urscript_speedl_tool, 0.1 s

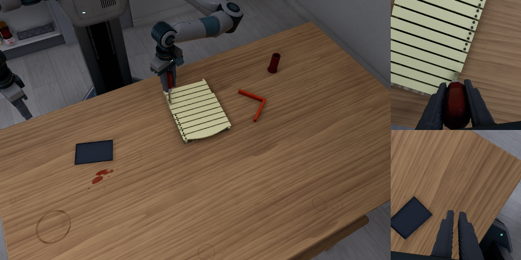R -580 915 691, 0 100 0, -74 0 68, 10. L -89 991 901, 2 100 -2, -68 0 -74, 32. Base. Camera 1133, 2 82 57, 100 -2 0

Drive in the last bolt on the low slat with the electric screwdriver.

speedl(in_tool([0.000, 0.000, 0.000, 0.00, 0.00, 0.00]), a=5) # right
rq_move(236) # right
speedl(in_tool([0.000, 0.000, 0.000, 0.00, 0.00, 0.00]), a=5) # left
rq_move(255) # left
set_base([0.000, 0.000, 0.00])
